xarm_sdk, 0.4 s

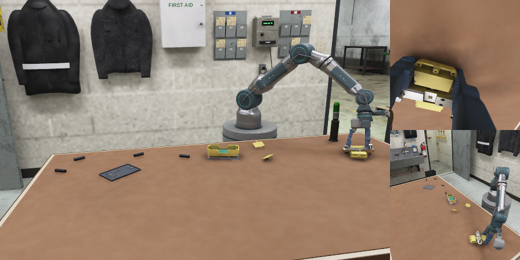R 292 621 16, 31 9 -95, 2 99 11, 68. Base. Camera 1918 391 550, -89 -35 -28, -36 93 -2
arm.set_servo_cartesian([291.6, 621.3, 16.1, 173.7, 18.0, 177.0])
arm.set_gripper_position(641)
base.move(0.0, 0.0, 0.0)

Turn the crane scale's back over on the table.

arm.set_servo_cartesian([305.5, 634.9, 14.3, 172.3, 18.1, 160.1])
arm.set_gripper_position(501)
base.move(0.0, 0.1, 0.0)
